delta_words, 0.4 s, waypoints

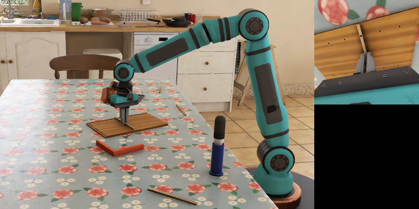R -122 613 1701, 1 100 0, -83 0 -56, 5. Base. Camera 1395, 1 30 95, 100 -3 0

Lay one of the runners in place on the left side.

R right 0 open 14 B500500500
